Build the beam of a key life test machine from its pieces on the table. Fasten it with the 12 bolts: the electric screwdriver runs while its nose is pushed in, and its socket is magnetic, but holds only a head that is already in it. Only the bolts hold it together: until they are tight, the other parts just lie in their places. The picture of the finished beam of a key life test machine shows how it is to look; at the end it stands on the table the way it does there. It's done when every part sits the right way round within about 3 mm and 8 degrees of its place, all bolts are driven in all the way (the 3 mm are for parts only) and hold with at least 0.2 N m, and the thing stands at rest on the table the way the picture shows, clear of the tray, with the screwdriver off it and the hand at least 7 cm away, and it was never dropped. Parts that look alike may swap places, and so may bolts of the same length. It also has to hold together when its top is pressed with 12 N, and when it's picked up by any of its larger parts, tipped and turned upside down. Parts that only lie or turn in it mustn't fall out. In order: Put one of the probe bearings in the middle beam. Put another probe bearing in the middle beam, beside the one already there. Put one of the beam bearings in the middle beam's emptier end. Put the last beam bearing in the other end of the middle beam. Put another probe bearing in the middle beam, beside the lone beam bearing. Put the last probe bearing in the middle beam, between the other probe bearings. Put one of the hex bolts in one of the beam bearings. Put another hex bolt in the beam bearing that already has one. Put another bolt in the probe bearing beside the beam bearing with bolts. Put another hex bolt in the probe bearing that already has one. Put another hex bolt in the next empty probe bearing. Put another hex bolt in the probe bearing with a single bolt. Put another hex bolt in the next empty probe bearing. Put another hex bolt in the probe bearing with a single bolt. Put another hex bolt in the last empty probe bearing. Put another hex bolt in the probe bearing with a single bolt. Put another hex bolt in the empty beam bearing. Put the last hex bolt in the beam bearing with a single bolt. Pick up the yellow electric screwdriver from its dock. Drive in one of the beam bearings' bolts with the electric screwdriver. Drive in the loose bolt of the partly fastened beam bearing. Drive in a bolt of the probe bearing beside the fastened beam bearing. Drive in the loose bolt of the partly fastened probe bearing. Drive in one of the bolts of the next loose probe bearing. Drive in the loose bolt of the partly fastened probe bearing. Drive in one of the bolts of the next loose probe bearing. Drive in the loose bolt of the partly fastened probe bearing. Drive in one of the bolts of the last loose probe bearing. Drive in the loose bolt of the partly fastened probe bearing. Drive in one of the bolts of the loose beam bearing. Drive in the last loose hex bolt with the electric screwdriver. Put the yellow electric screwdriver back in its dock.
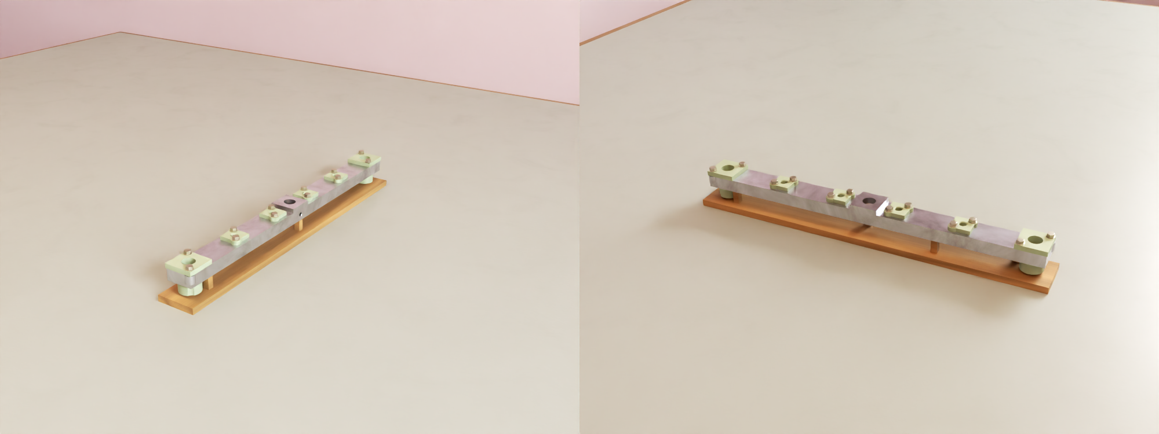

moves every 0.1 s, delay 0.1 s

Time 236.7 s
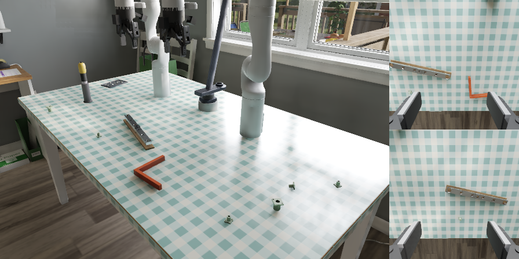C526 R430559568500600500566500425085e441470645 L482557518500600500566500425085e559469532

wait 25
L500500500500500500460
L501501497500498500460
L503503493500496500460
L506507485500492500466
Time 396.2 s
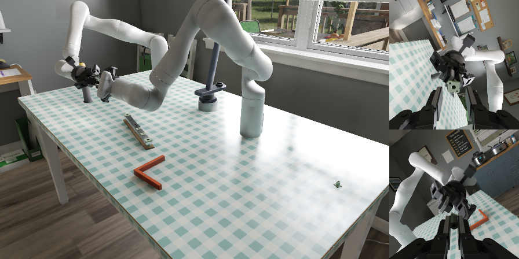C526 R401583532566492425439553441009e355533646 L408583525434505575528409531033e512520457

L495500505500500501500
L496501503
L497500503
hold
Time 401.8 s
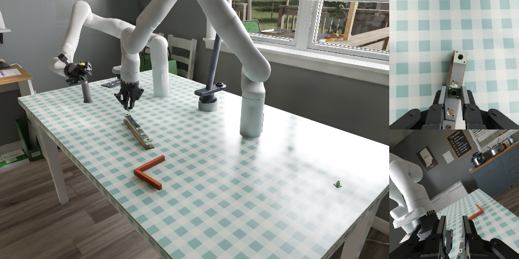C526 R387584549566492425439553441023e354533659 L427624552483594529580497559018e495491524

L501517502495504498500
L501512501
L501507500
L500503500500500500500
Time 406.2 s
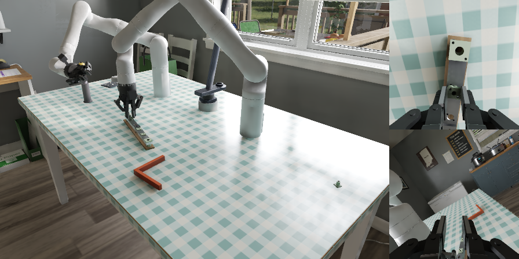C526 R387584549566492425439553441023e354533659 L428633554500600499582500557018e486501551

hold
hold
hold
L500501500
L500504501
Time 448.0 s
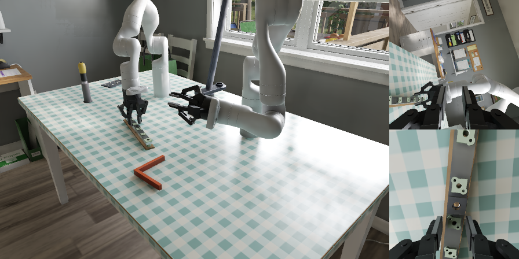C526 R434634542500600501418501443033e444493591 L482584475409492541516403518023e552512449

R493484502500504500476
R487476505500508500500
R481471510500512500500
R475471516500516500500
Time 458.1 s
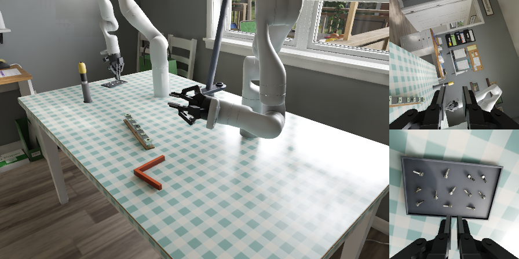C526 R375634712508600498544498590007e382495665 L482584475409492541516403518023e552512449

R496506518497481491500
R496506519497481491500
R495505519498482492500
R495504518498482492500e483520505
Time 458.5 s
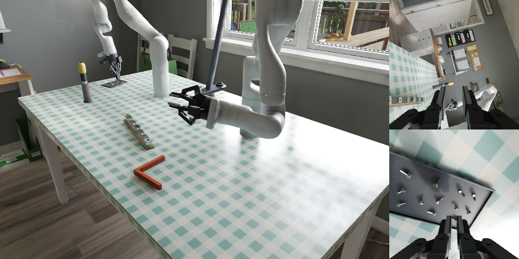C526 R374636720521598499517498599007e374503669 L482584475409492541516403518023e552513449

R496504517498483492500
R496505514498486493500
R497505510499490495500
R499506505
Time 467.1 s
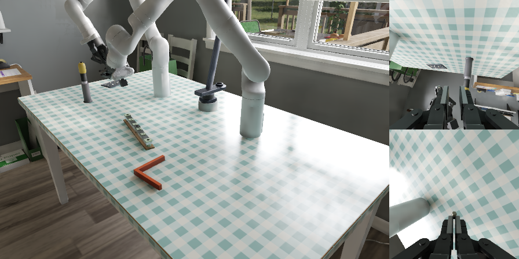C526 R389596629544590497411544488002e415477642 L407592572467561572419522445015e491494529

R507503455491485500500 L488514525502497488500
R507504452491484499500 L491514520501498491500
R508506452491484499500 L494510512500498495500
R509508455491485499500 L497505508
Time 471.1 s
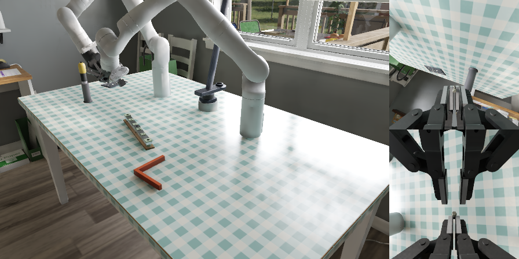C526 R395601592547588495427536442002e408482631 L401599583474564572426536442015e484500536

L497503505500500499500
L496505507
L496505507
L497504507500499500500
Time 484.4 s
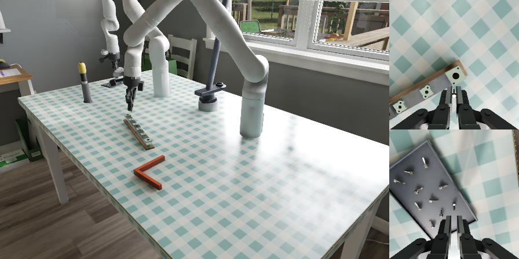C526 R370635724500600500460500592008e388492680 L425628566485599500503501600005e494495557

R499509499 L497505500501501499500
R499510500 L496506500
R499509500 L495505499501500499500
R499507500 L498505501
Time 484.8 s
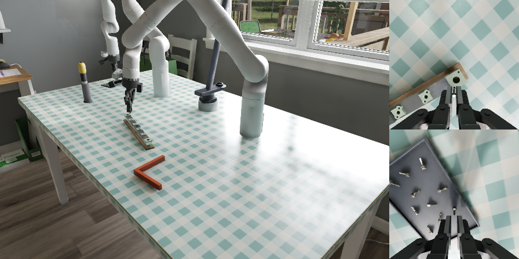C526 R370638724500600500461500592008e386495682 L424630566486599501503499600005e491497556

R500506499 L500504500
R501506500 L501503500
R500505500 L501501499500500499500
R499503500 L501502499500500497500
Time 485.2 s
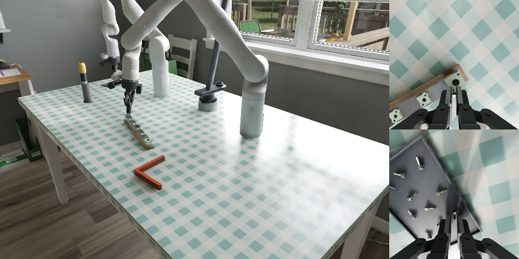C526 R370641724500600500461500592008e385496683 L424631566487599501503499600005e491498556

R500502500 L501501500500500496500
L500500500500500493500
L499501500500500490500
L497503499500500487500
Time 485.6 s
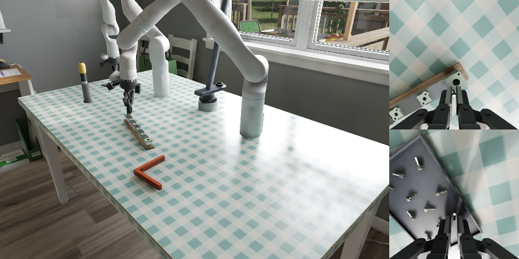C526 R370641724500600500461500592008e385496683 L424632566497600501503499600005e486501555

L497503500500500487500
L497502499500500489500
L497501499500500493500
hold
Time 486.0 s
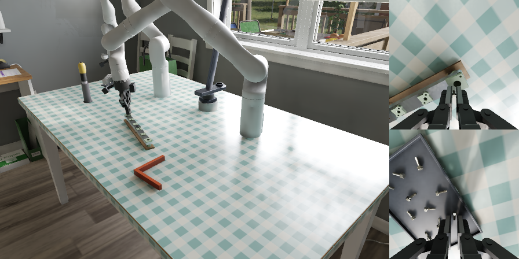C526 R370641724500600500461500592008e385496683 L423632566512599501503499600005e478510555

hold
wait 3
R500502500500500500495
L500500500
L500501500
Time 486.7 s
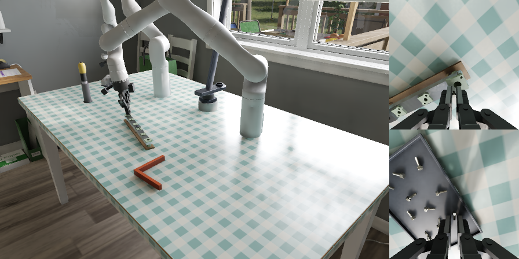C526 R370641724500600500461500592006e385496683 L423632566513599501503499600005e478511555

L501502500
L500503500
L500503500
hold
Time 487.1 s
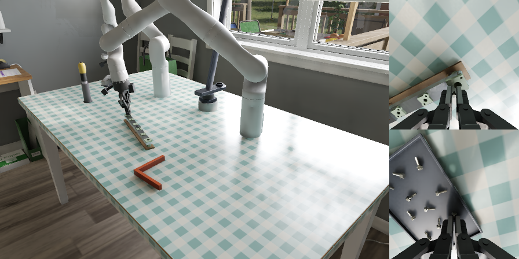C526 R370641724500600500461500592002e385496683 L423633566513599501503499600005e478511555

L500503500
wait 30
L500503500500500500514
L500503500500500500509
hold
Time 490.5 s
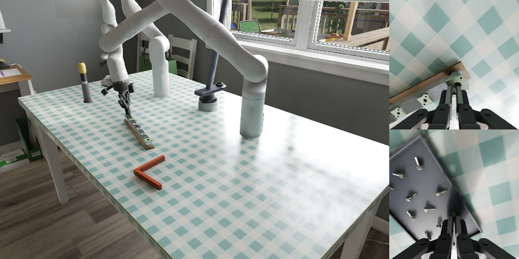C526 R370641724500600500461500592002e385496683 L423633566513599501503499600018e478511555

hold
hold
hold
hold
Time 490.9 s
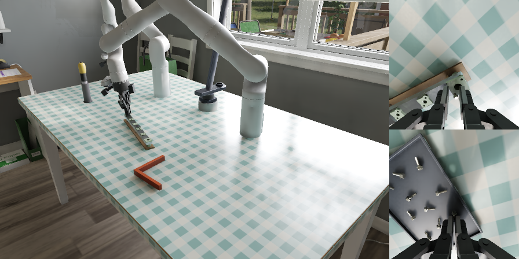C526 R370641724500600500461500592002e385496683 L423634566513599501503499600015e478511555

R500499500 L500497501
R500495499 L500493501500499500500
R501486496499497499500 L499488501501497501500
R501478491498494499500 L499485500501493501500
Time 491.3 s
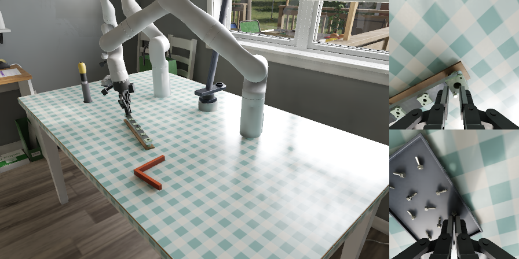C526 R370640724500600500460500592002e386494682 L423632566512599501502499600015e479510555

R503472484497492498500 L498482500503488501500
R506470476496489498500 L497480501504484501500
R506470468495486497500 L495480501505480501500e508489493
R508474463494485497500 L495481503507477501500
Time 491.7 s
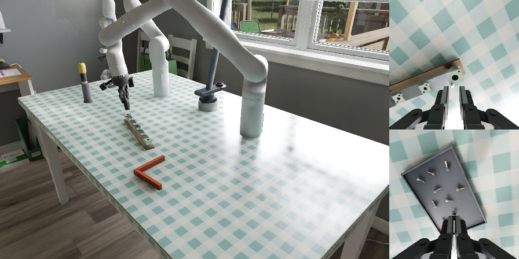C526 R372628716503600495448505585002e395487674 L422624567510599508483494598015e482505552

R508479456494484497500e518486479 L495483502508475500500
R509483453493484497500 L493483501508475499500
R510486449493484498500 L493483502508476498500
R510488450493484498500 L492482504508476498500
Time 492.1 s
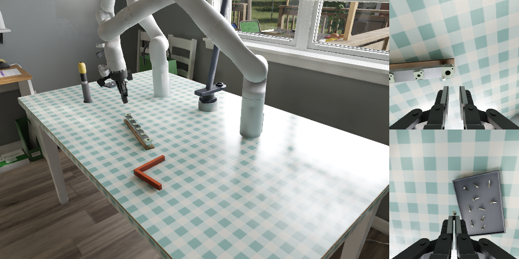C526 R375619697508599488430515570002e403480667 L419617568505598521449484585015e485501547

R511490449492484498500 L492483503509475497500
R510491451492484499500 L491484503509476497500
R510491450492484500500 L491484504509477496500
R509491450492485500500 L491484505510477495500
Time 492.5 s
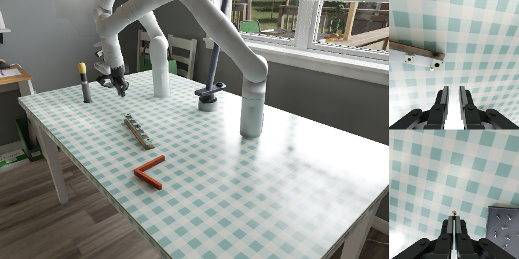C526 R379615676514597480416522550002e411477662 L415609570499594534422478559015e487498544

R509491449491485500500 L490485505510476494500
R509492449491485500500 L489484505511477494500
R511494450491485500500 L489484506511478493500e500499495
R511495451491485501500 L490485505511478492500
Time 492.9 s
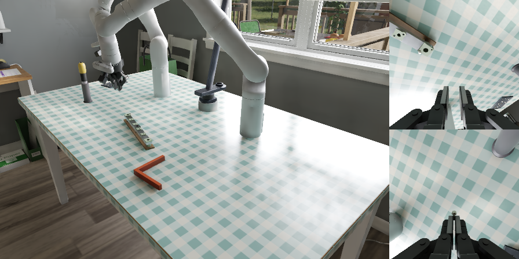C526 R384611654519594472407527527002e415475659 L411603572493588546406479525015e488497541

R511494450491485502500 L490487508512479491500
R512493449491486502500 L489488506512479491500
R511493448490486502500 L488489508512479490500
R511494448490486502500e499501491 L489492512513480490500
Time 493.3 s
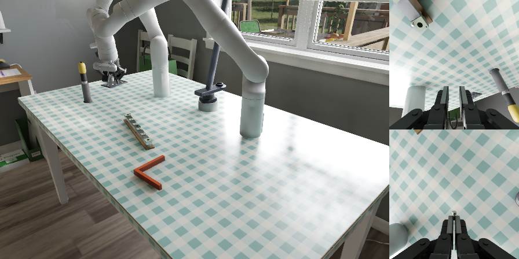C526 R389609633524591466403526503002e418474656 L406597575488581557401491491015e487498538

R511495449490486502500 L489497512512482490500
R511494451489486503500 L490502511510484491500
R510493453489487503500 L492505513508488493500
R510492455490488503500 L495506512506492495500
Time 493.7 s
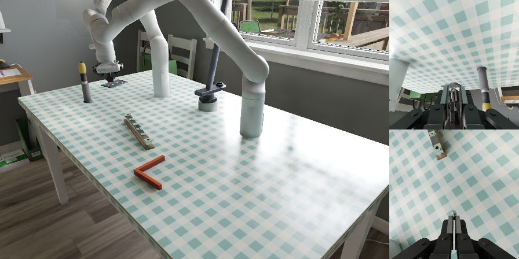C526 R393606612529586458405521478002e417475653 L402596580483573566406508466015e484500537

R508493461491490503500 L498506509504496498500
R506494467492492503500 L499505505502498500500
R503496476494494502500
R502497484496496501500
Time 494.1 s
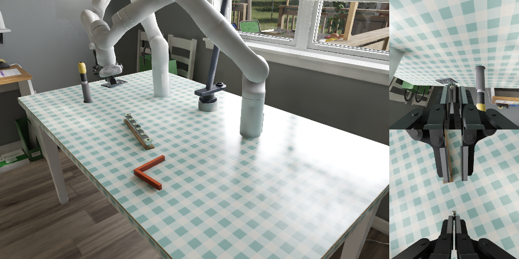C526 R397603596532582453408514462002e416475650 L401598583481571568409513461015e483501537

R500498493 L500499500500500500500
hold
hold
hold
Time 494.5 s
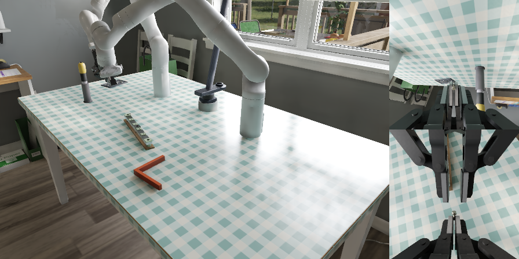C526 R397603593532581452409513460002e415475650 L401598583481571568409513461015e483501537

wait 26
L500501501
L499502502
L499504504
L499506506
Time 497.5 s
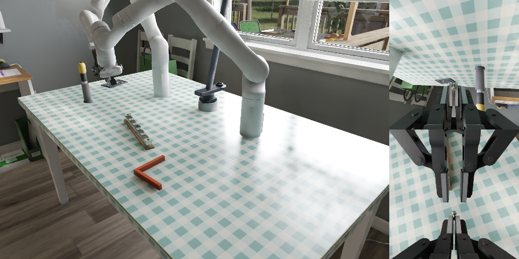C526 R397603593532581452409513460002e415475650 L400599583481571568409513461015e483502538

L499506506
L499506505
L498504504501499500500
L499503503
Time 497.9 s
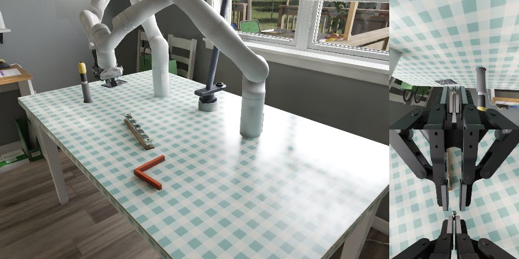C526 R397603593532581452409513460002e415475650 L400601586481571568409513461015e482503539

L500502502500500500500
hold
hold
hold
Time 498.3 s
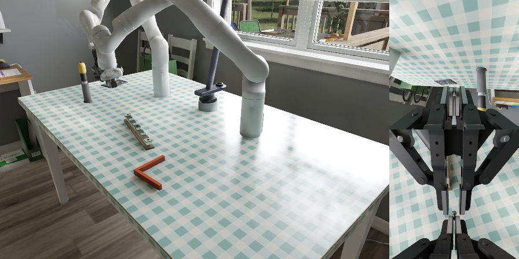C526 R397603593532581452409513460002e415475650 L400602587481570568409513461015e482503539

L500500499500500500485
hold
hold
hold
hold
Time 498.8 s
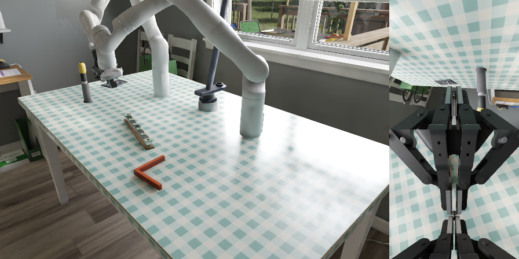C526 R397603593532581452409513460002e415475650 L400602586481570568409513461005e482503539

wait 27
R500500500500500500503
hold
hold
R499500502 L500499499
R498501505 L500497498500500501500
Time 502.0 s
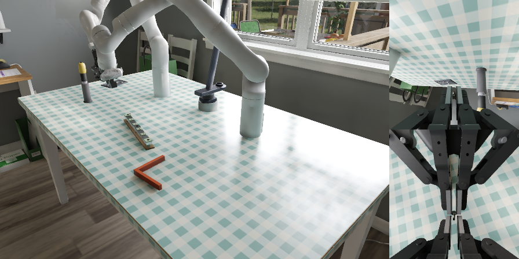C526 R397603593532581452409513460008e415475650 L400602586481570568409513461005e482503539

R495502511501500500500 L502495495498502503500
R494504518502501500500 L504494492496504505500
R491505527504502501500 L505494490493508507500
R489507535505503501500 L506495488491511510500
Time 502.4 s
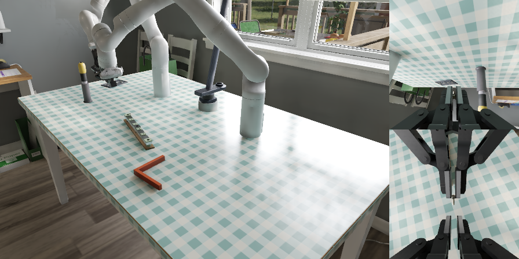C526 R395604599532582453409513461008e415475652 L401600584480572567407507465005e484500538

R486506541506504502500 L507498488489514512500
R486505544507504502500 L508502489487516514500
R486503546508504502500 L510506491486517514500
R485503547508504502500 L510507492486518514500e512490510
